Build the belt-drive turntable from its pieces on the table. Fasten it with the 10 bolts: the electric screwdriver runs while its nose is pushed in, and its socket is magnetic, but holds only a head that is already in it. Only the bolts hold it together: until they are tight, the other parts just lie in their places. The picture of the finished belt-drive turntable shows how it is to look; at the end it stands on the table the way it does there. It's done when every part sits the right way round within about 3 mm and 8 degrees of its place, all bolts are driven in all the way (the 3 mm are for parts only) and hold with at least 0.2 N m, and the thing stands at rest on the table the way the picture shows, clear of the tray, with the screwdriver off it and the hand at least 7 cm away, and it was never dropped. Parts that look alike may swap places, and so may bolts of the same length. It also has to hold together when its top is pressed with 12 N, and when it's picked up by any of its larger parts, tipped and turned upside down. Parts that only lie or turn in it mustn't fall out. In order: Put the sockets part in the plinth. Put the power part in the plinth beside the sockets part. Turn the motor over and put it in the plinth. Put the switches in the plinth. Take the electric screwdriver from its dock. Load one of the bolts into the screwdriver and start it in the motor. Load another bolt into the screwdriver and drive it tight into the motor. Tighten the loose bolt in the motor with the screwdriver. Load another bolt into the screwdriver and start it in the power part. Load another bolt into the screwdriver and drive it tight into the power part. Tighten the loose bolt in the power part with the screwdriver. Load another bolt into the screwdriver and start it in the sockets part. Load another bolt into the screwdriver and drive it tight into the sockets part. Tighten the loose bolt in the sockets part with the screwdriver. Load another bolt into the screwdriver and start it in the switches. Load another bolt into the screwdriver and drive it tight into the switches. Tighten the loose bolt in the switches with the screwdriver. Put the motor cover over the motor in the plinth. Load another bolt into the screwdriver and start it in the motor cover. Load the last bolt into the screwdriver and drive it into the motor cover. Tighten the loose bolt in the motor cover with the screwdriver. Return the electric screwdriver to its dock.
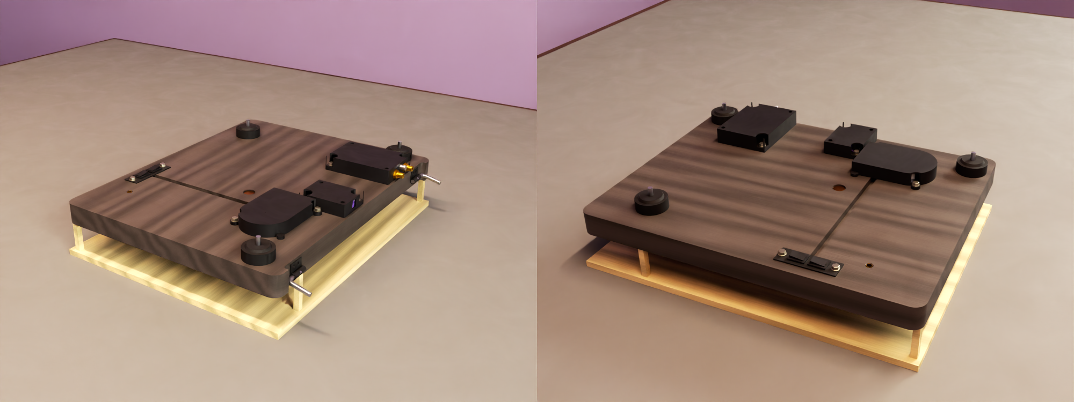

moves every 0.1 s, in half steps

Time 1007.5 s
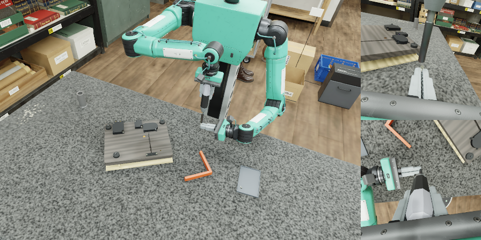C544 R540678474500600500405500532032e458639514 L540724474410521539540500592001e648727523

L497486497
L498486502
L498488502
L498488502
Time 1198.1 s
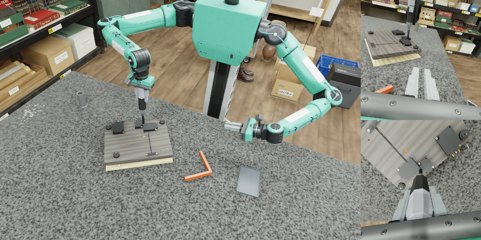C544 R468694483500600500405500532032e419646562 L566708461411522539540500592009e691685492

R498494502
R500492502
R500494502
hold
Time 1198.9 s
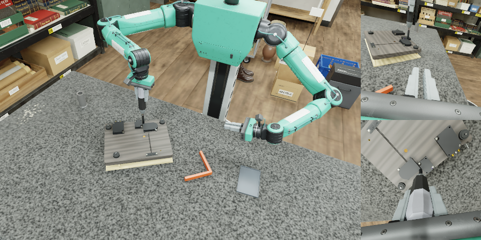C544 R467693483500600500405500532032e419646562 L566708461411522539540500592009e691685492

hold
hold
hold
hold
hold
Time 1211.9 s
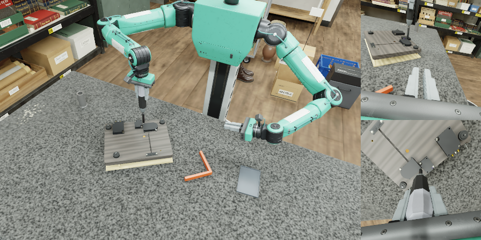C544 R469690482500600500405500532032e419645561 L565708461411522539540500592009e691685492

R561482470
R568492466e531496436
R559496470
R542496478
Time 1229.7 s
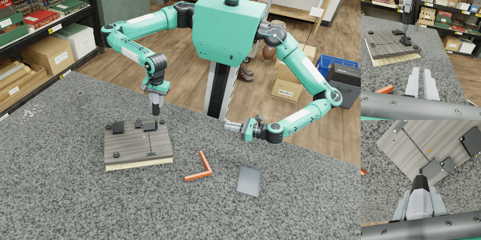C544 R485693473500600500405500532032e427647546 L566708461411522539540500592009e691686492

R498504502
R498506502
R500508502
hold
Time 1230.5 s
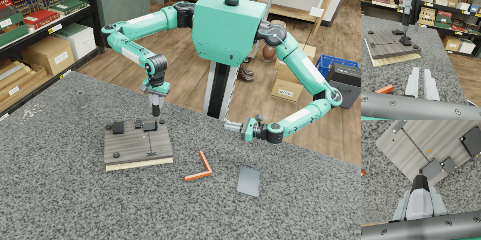C544 R485694474500600500405500532032e427647546 L566708461411522539540500592009e691686492

hold
hold
hold
hold
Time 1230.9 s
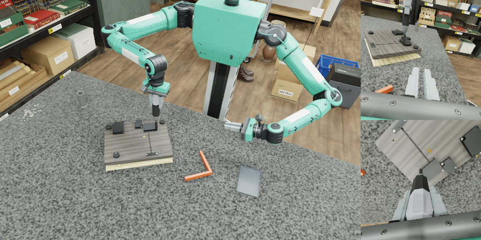C544 R485694473500600500405500532032e427647546 L566708461411522539540500592009e691686492

hold
R499504504
hold
R498506502
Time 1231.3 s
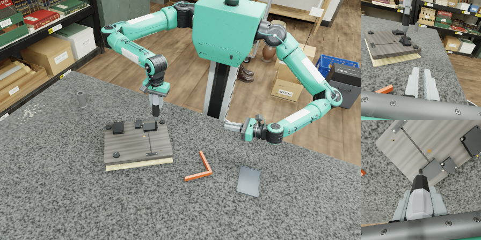C544 R485694474500600499405500532032e427648546 L566708461411521539540500592009e691686492

hold
hold
hold
hold
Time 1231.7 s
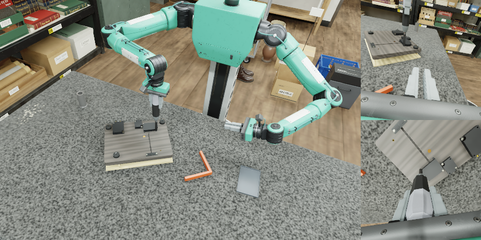C544 R485695473500600500405500532032e427648546 L566708461411522539540500592009e691686492

hold
R498506502
hold
R499506504
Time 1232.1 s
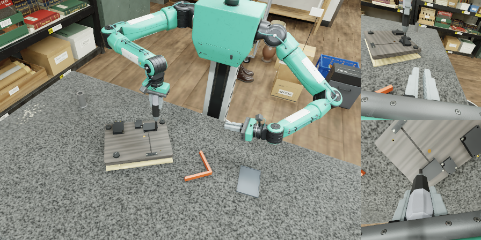C544 R485695473500600500405500532032e427648546 L566708461411522539540500592009e691686492

hold
hold
hold
R500506502
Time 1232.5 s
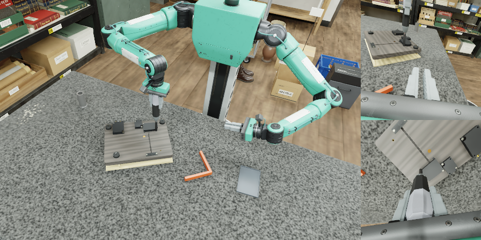C544 R485695474500600500405500532032e427648546 L566708461411522539540500592009e691686492

hold
hold
R498506502
hold
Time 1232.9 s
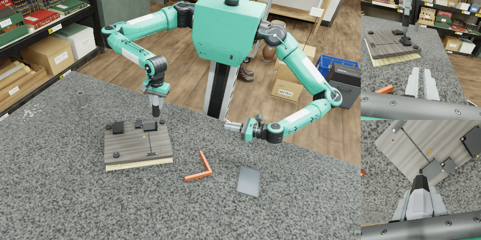C544 R485695473500600500405500532032e427648546 L566708461411522539540500592009e691686492

hold
hold
hold
R498502502
R498496502
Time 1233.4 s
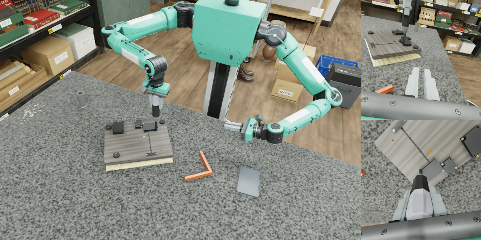C544 R485695473500600500405500532032e427648546 L566708461411522539540500592009e691686492

R498494502
hold
hold
hold
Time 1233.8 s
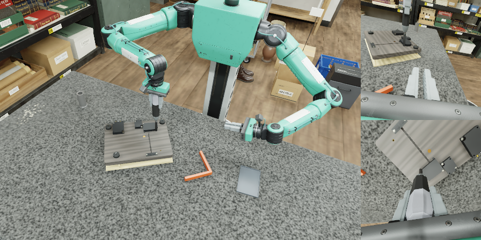C544 R485694473500600500405500532032e427648546 L566708461411522539540500592009e691686492

hold
hold
hold
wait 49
R500498502
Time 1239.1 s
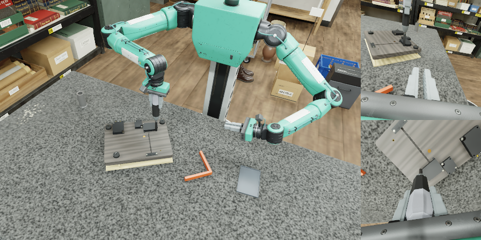C544 R485694473500600500405500532032e427648546 L566708461411522539540500592009e691686492

R500488502
R501472504
R501454504
R499444504
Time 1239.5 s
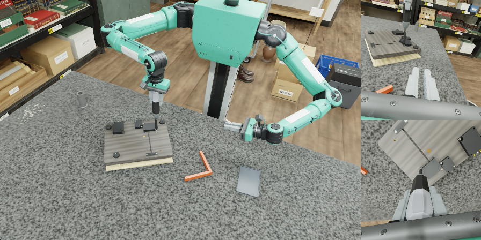C544 R485689474500600500405500532032e427646546 L566708461411522539540500592009e691686492

R486452511
R470464521
R442478536
R418488547e463490570
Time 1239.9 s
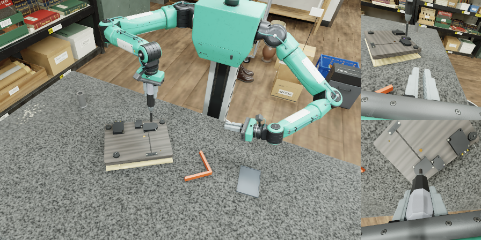C544 R479683477500600500405500532032e424643551 L566708461411521539540500592009e691686492

R406494554
R401494553
R401494551
R400492549
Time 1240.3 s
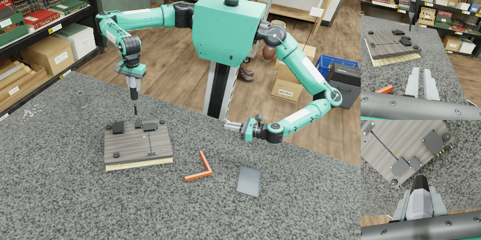C544 R456682489500600500405501532032e416642570 L566708461411522539540500592009e691686492

R402490547e480490576
R404492546
R407492550
R408494554
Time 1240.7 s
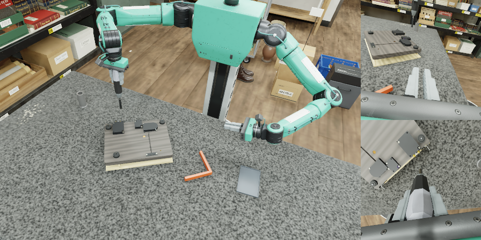C544 R435681499500600499405501532032e412641586 L565708461411522539540500592009e691686492

R408492556
R410494553
R408494554
R404494557
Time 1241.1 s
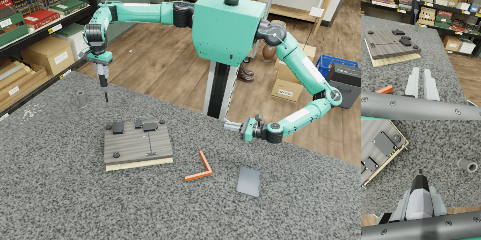C544 R418681508501600500405501532032e411640601 L565708461411522539540500592009e691686492

R404492557
R406492554
R407492550e504490534
R409492549 Le498504498
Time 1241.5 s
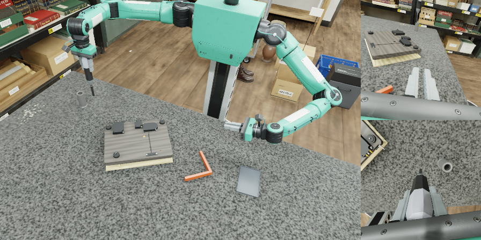C544 R395680521501600500405501532032e412639611 L565708461411522539540500592009e691686492

R412492547e502492520
R420492545
R438488535
R459492526
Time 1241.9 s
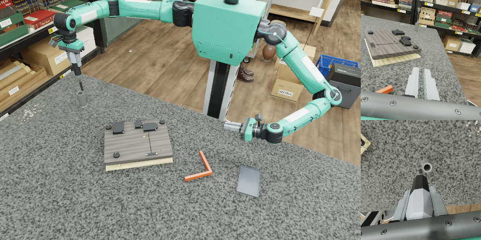C544 R379680529501600500405501532032e413638615 L565708461411522539540500592009e691685492

R478492513
hold
R502494502
hold
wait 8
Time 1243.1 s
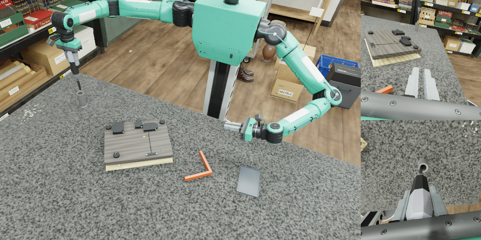C544 R377680530500600500405500532032e413638615 L565708461411522539540500592009e691685492

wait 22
R500502502
R495514503
R491528506
R493540506
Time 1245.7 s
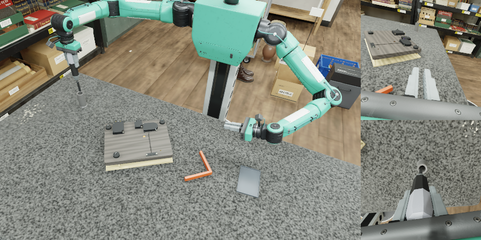C544 R376683530500600500405500532032e413638616 L565708461411522539540500592009e691685492

R497548505
R501554504
R503558503
R503560503
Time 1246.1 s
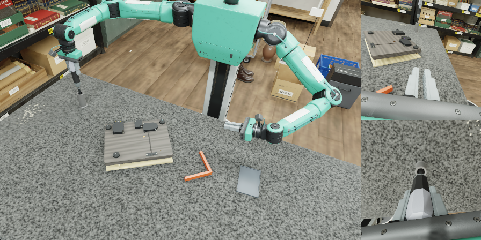C544 R375696531500600500405500532032e413640616 L565708461411522539540500592009e691685492

R503552503
R502540502
R504522499
R504506501
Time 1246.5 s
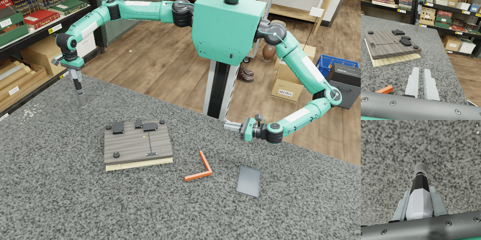C544 R375706531500600500405500532032e413642616 L565708461411522539540500592009e691685492

hold
hold
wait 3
R502496502
R502500500
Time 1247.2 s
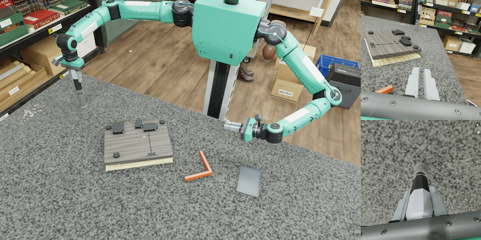C544 R375706531500600500405500532032e413642616 L565708461411522539540500592009e691685492

R502502500
R502504500
R502504502
R502502502
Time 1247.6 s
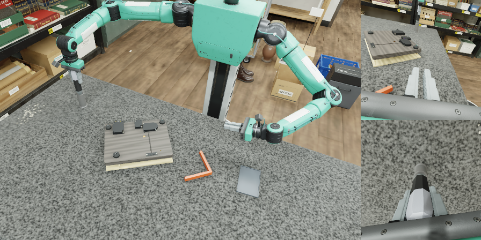C544 R375708531500600500405500532032e413643616 L565708461411522539540500592009e691685492

R502500502
hold
R502494502
hold
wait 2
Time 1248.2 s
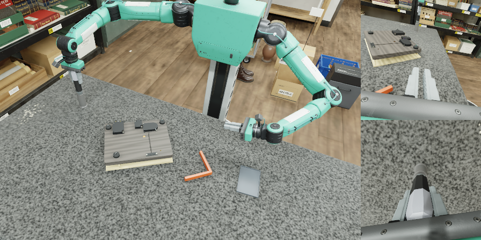C544 R375708531500600500405501532032e413643616 L565708461411522539540500592009e691685492

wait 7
R502496502500500500516
hold
hold
hold
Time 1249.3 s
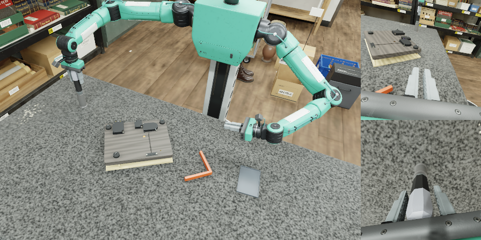C544 R375708531501600500405501532048e413643616 L565708461411522539540500592009e691685492

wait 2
R502494502
R502480502
R502462502
R502442502
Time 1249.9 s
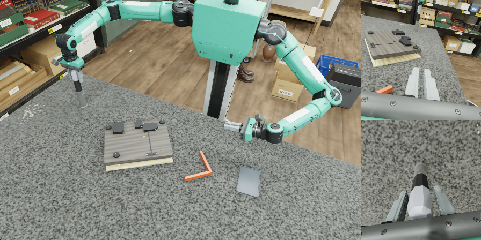C544 R375705531501600500405501532048e413642616 L565708461411522539540500592009e691685492

R502426500
R502416500
R502414500
R502418500
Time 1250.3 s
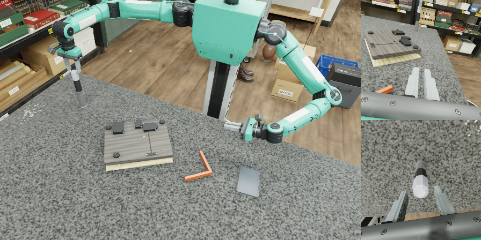C544 R375691531500600499405501532048e413640616 L565708461411522539540500592009e691685492

R502428500
R502446500
R502466502
R502484502
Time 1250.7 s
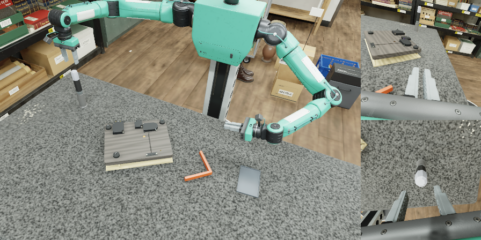C544 R375678530501600499405501532048e413638614 L565708461411522539540500592009e691685492

hold
hold
hold
hold
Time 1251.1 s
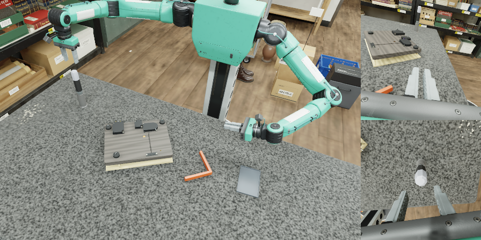C544 R375677530501600500405501532048e413638614 L565708461411522539540500592009e691685492

hold
hold
hold
hold
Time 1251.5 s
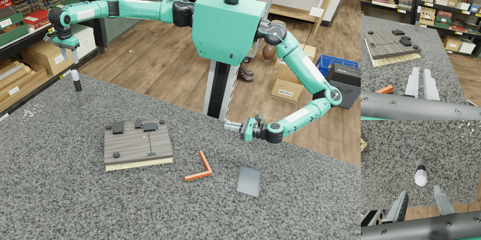C544 R375677530501600500405501532048e413638614 L565708461411522539540500592009e691685492

done
